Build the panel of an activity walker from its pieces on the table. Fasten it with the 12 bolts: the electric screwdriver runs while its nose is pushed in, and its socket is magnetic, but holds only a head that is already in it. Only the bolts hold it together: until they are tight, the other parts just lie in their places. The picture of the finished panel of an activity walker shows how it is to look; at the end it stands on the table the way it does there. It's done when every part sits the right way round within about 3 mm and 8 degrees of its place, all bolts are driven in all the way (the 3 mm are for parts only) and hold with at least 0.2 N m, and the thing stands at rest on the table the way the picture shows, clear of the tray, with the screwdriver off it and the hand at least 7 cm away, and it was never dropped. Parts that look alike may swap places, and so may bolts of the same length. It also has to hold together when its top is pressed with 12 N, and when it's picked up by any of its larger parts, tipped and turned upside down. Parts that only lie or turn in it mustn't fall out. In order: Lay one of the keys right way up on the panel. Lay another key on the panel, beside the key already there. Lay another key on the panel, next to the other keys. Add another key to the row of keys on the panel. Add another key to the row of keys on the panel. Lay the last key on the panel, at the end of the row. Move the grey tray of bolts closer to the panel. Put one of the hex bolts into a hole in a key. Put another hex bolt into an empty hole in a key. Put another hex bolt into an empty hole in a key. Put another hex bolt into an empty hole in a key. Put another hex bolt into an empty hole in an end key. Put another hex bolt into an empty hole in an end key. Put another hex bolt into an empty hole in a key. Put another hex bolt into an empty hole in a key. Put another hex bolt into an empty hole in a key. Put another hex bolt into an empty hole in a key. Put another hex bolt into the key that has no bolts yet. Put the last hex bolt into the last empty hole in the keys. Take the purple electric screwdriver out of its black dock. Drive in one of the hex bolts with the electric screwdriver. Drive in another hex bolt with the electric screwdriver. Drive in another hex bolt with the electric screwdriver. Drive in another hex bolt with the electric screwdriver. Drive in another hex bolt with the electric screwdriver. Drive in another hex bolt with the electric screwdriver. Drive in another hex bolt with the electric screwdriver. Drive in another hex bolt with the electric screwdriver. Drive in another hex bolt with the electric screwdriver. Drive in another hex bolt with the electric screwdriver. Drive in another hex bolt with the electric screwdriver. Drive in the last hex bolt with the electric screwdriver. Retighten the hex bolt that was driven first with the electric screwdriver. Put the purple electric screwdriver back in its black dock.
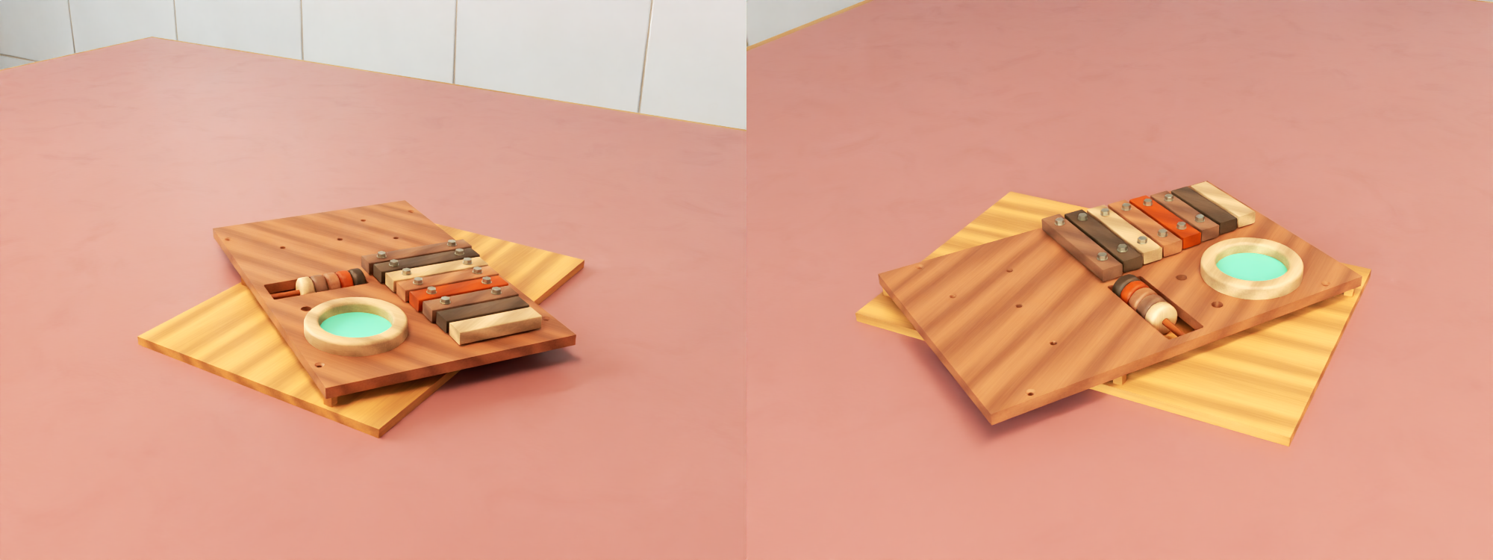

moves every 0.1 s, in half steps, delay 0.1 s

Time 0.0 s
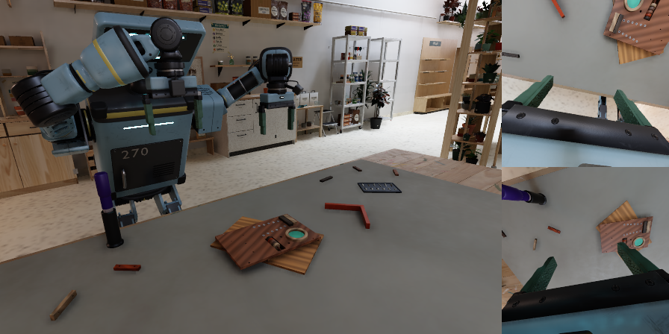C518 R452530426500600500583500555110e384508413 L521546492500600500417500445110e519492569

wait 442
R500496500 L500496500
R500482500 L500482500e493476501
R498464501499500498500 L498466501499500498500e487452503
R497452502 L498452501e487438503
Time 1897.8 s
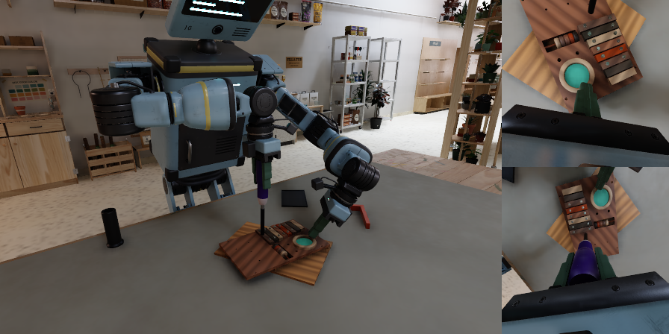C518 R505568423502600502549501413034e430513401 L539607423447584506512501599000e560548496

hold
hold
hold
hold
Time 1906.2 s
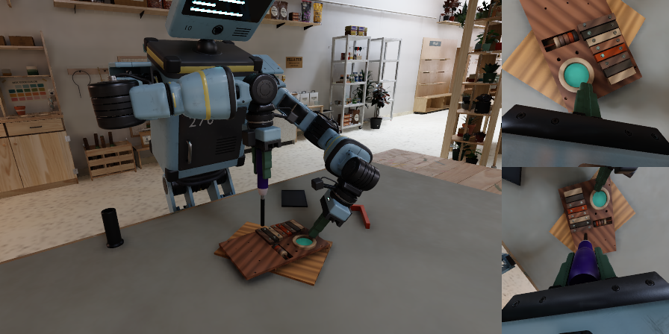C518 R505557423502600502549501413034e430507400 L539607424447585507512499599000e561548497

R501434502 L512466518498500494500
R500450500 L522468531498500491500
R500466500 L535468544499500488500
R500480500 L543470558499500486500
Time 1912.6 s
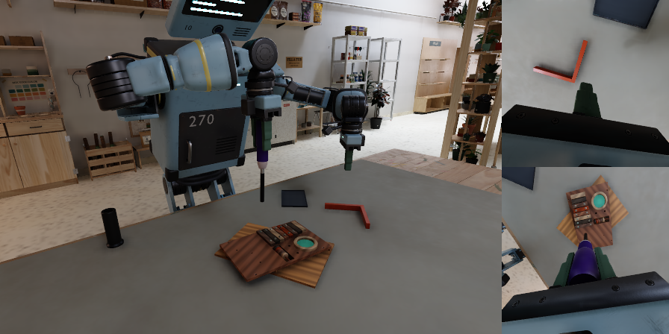C518 R505542423502600502549501413034e431500401 L582580483500600501512499599000e591529559

hold
hold
hold
hold
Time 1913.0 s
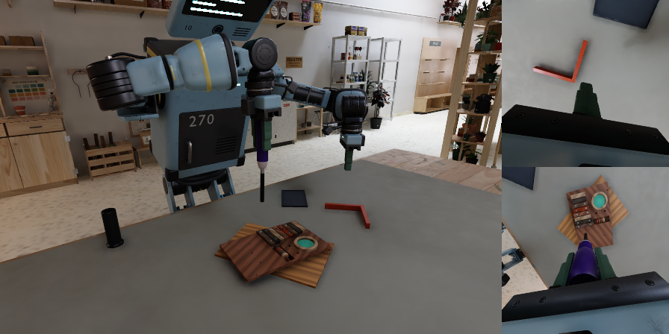C518 R505542423502600502549501413034e431500401 L582580483500600501512499599000e591529559

hold
hold
hold
hold
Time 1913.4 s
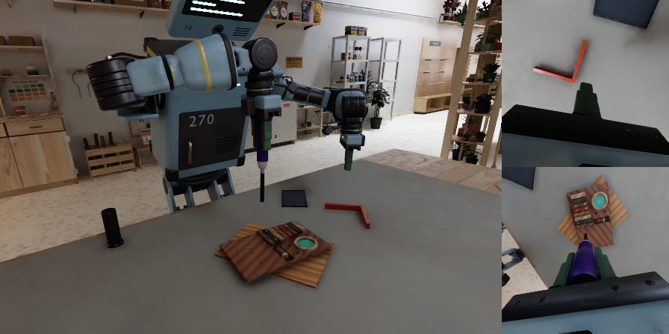C518 R505542423502600502549501413034e431500401 L582580483500600501512499599000e591529559

hold
hold
hold
hold
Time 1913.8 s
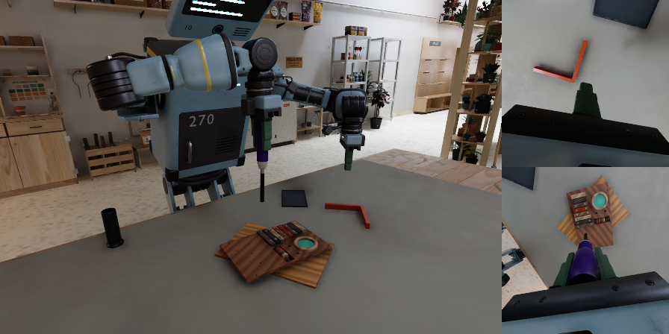C518 R505542423502600502549501413034e431500401 L582580483500600501512499599000e591529559

hold
hold
hold
hold
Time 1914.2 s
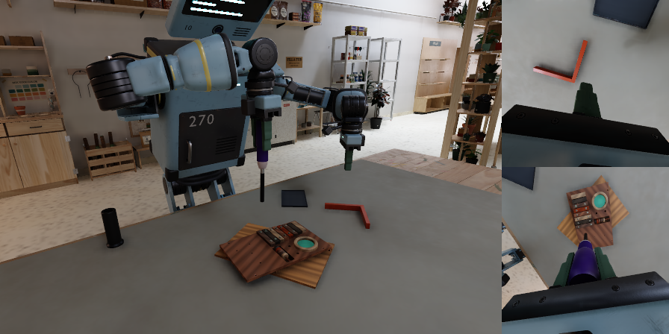C518 R505542423502600502549501413034e431500401 L582580483500600501512499599000e591529559

hold
hold
hold
hold
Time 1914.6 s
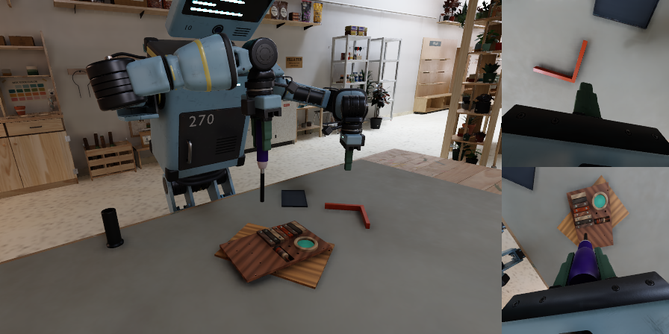C518 R505542423502600502549501413034e431500401 L582580483500600501512499599000e591529559

hold
hold
hold
hold
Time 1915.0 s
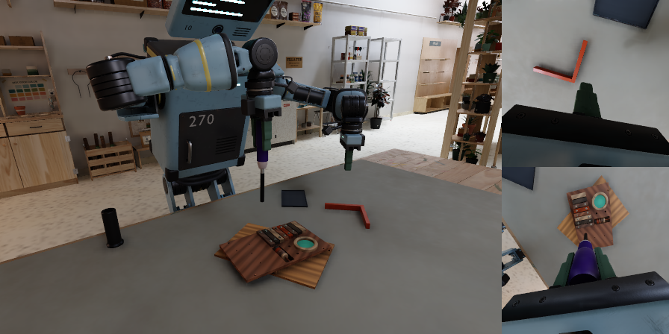C518 R505542423502600502549501413034e431500401 L582580483500600501512499599000e591529559

hold
hold
hold
hold
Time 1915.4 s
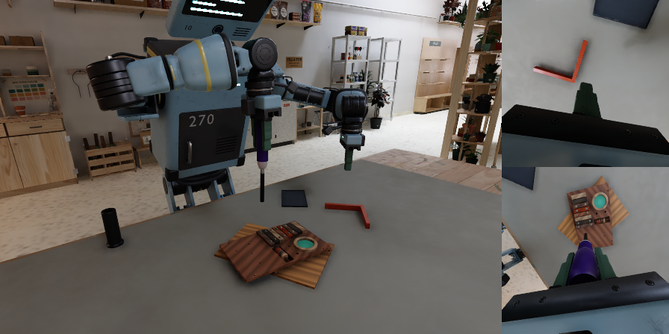C518 R505542423502600502549501413034e431500401 L582580483500600501512499599000e591529559

hold
hold
hold
hold
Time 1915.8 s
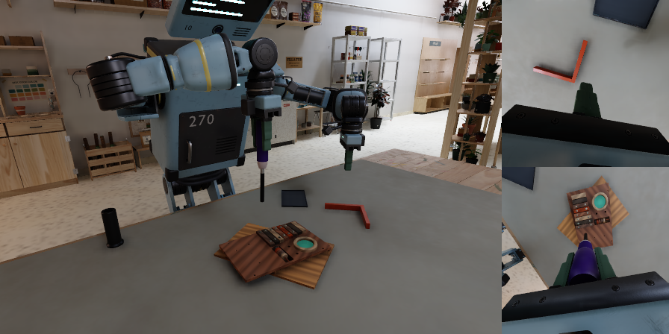C518 R505542423502600502549501413034e431500401 L582580483500600501512499599000e591529559

hold
hold
hold
hold
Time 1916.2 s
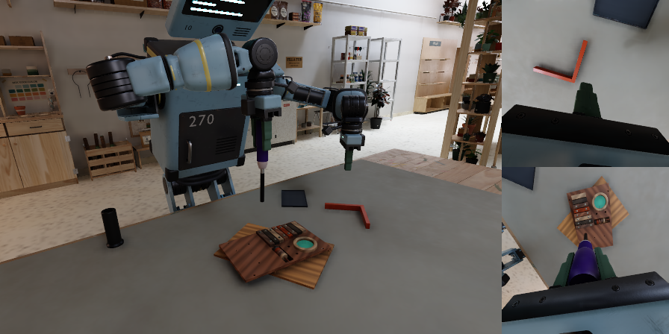C518 R505542423502600502549501413034e431500401 L582580483500600501512499599000e591529559

hold
hold
hold
hold
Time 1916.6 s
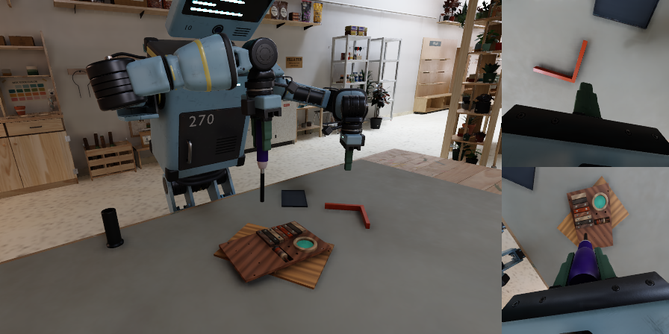C518 R505542423502600502549501413034e431500401 L582580483500600501512499599000e591529559

hold
hold
hold
hold
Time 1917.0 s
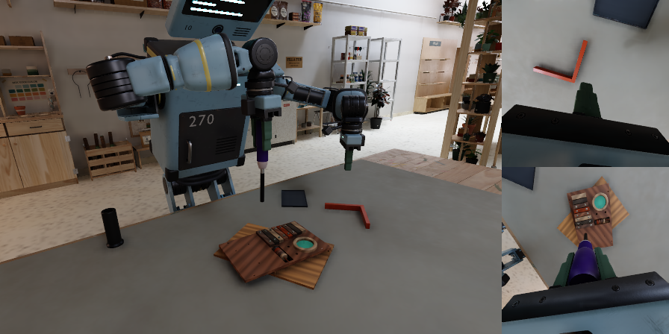C518 R505542423502600502549501413034e431500401 L582580483500600501512499599000e591529559

hold
hold
hold
hold
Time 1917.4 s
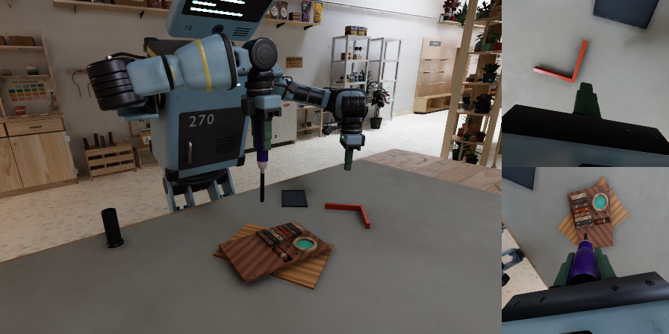C518 R505542423502600502549501413034e431500401 L582580483500600501512499599000e591529559

hold
hold
hold
hold
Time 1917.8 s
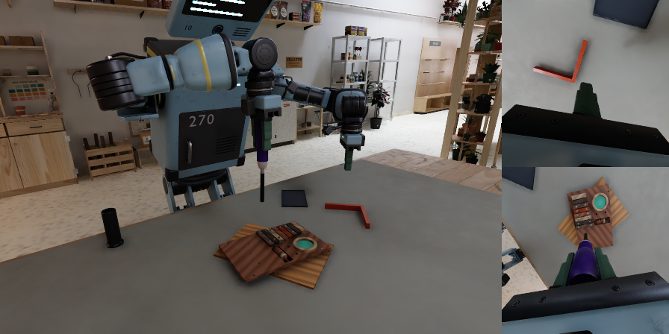C518 R505542423502600502549501413034e431500401 L582580483500600501512499599000e591529559

hold
hold
hold
hold
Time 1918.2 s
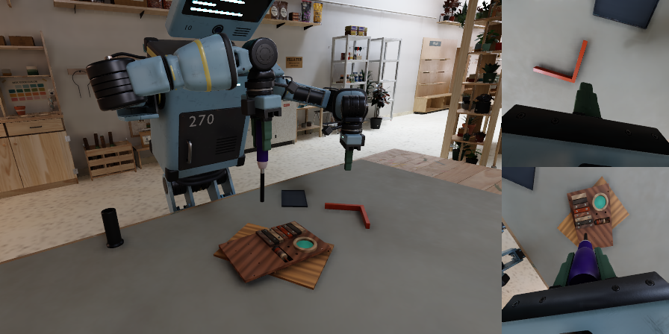C518 R505542423502600502549501413034e431500401 L582580483500600501512499599000e591529559

hold
hold
hold
hold
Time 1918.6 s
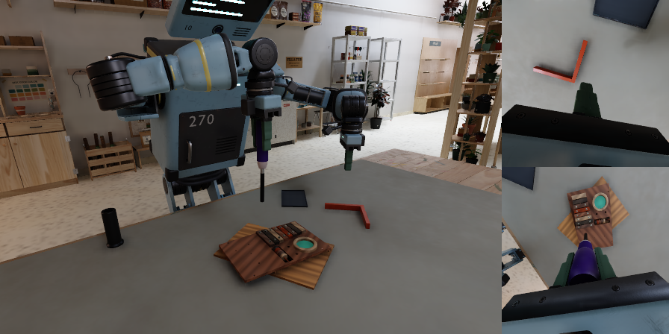C518 R505542423502600502549501413034e431500401 L582580483500600501512499599000e591529559

hold
hold
hold
hold
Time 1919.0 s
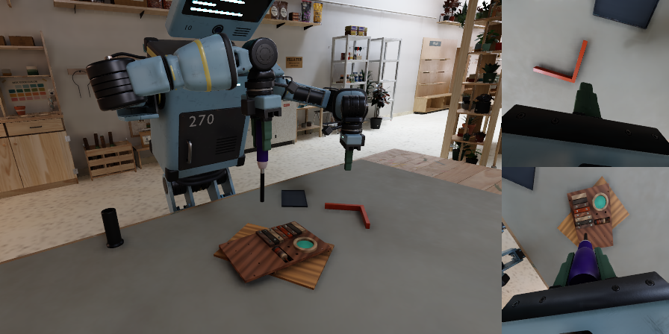C518 R505542423502600502549501413034e431500401 L582580483500600501512499599000e591529559

hold
hold
hold
hold
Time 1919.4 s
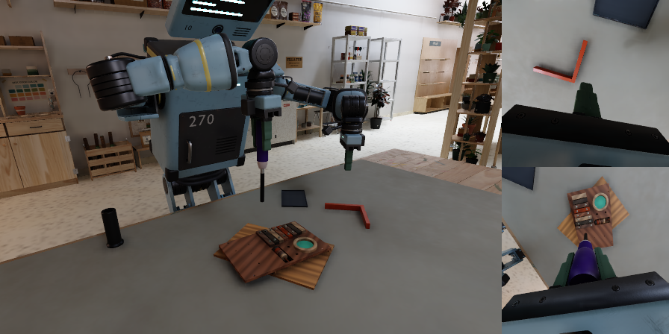C518 R505542423502600502549501413034e431500401 L582580483500600501512499599000e591529559

hold
hold
hold
hold
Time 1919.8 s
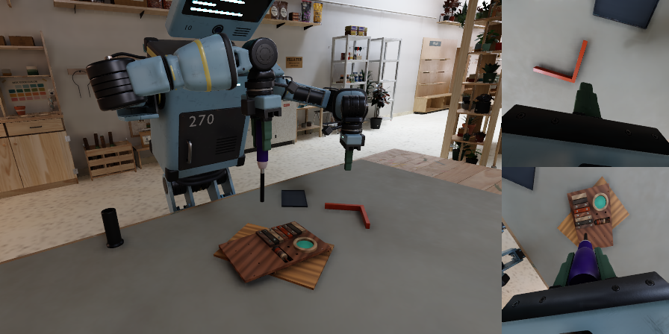C518 R505542423502600502549501413034e431500401 L582580483500600501512499599000e591529559

hold
hold
hold
hold
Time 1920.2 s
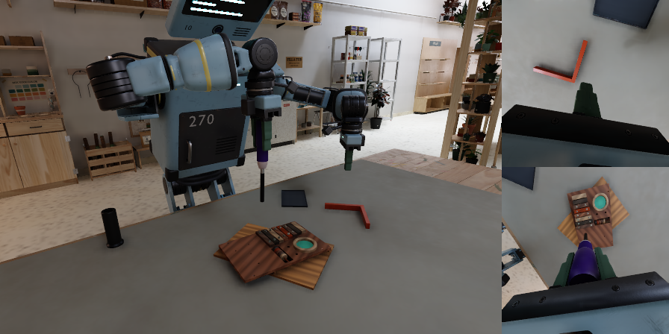C518 R505542423502600502549501413034e431500401 L582580483500600501512499599000e591529559

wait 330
R500500500499498498500 L498502497
R500506500499494498500 L493504491500502503500
R500516503498486501500 L485506481501504504500
R501528502500478503500 L477508467501504507500
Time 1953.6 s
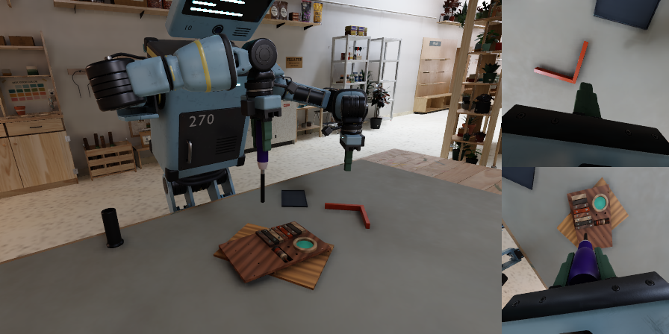C518 R505544423502600502552500415034e431501401 L581581481499600501512499599000e591530557

R502540503498468501500 L467514455501508512500e497516451
R502552503498458501500 L457520442502510516500
R502556503498456501500 L451522432504512518500
R502556503498458501500 L446524425505514519500
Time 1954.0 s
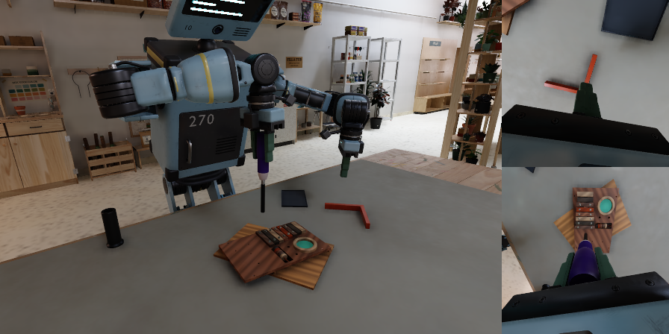C518 R506554423500600501573500431034e432507401 L573584470489599503519499598000e589535543

R502546503500466500500e501518502 L444522422504514518500
R502536503500476500500 L442522421505512519500
R500526503499484498500 L442524421505512519500
R500518503 L442528423505514519500
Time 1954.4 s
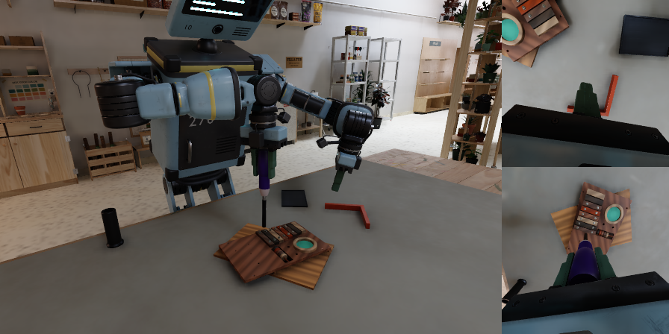C518 R506563424500600500586500449034e433510401 L562588455476597508528499596000e585540527

R500506500 L442526423505514519500
L445526424506512518500
L446526425508512517500
L451524434506512513500
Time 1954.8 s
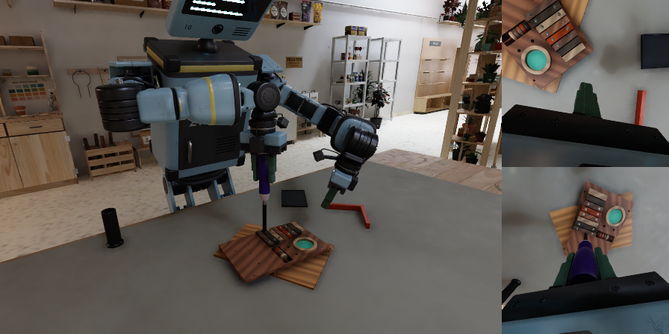C518 R506565424501600500587500451034e432512401 L550594438463592516538499593000e573543506

L456522441504510512500
L466522450503508510500
L472524458503506508500
L480522472502504506500
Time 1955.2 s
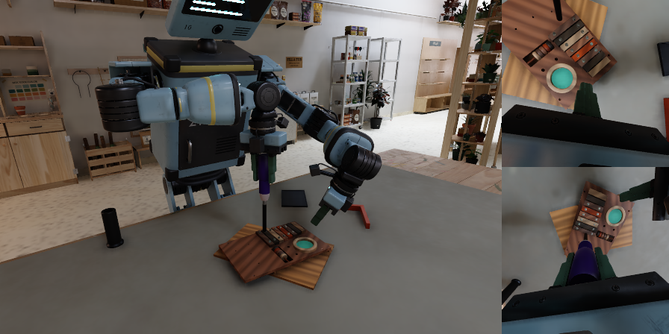C518 R506565424501600500587500451034e432512401 L539600424455586524546499589000e552539484

L488518484
L498514494500500500500
L502510499
hold
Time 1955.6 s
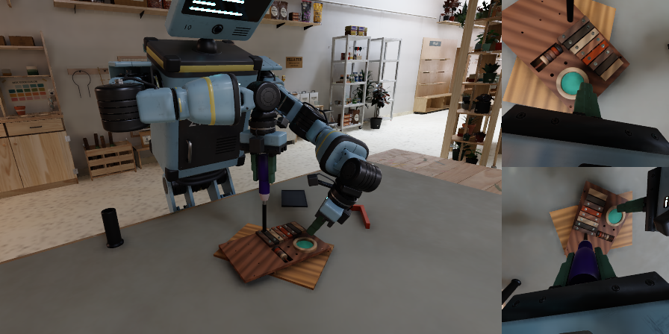C518 R506565424501600500587500451034e432512401 L537604421453585525547499588000e544537479

hold
hold
hold
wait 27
L500504500
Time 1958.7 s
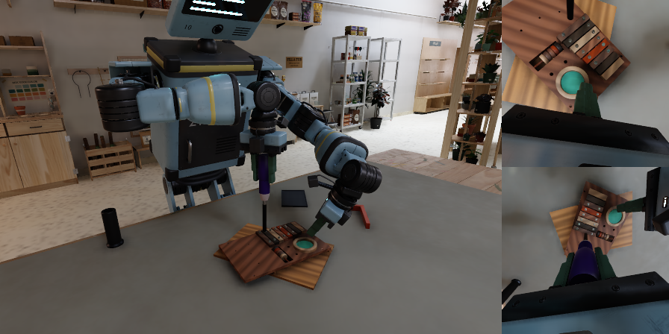C518 R506565424501600500587500451034e432512401 L537604421453585525547499588000e544537479

L500510500
L500512500
L500514500
L500514503
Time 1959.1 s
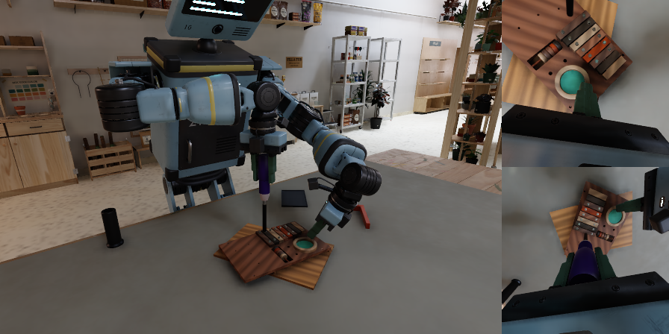C518 R506565424501600500587500451034e432512401 L537606421453585525547500588000e541536477

hold
hold
hold
hold
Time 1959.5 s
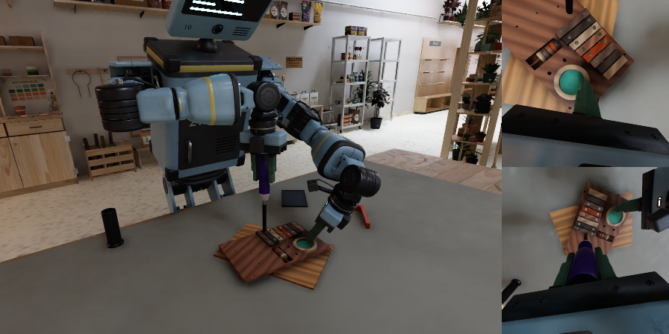C518 R506565424501600500587500451034e432512401 L537607421453585525547500588000e539535476

hold
hold
Le505508503
hold
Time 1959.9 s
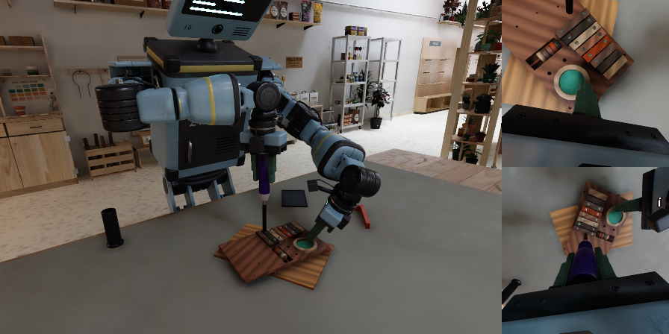C518 R506565424501600500587500451034e432512401 L537607421453585525547500588000e539536476

hold
hold
hold
hold
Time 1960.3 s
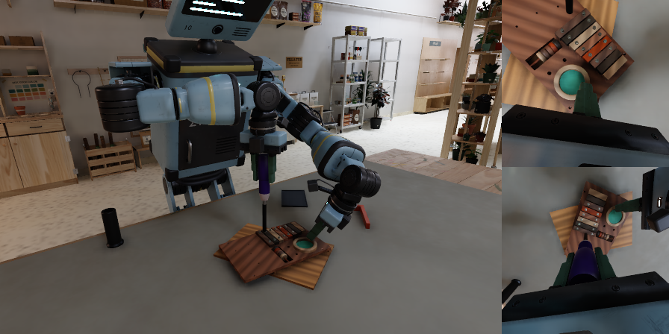C518 R506565424501600500587500451034e432512401 L537607421453585525547500588000e539536476

hold
hold
hold
hold
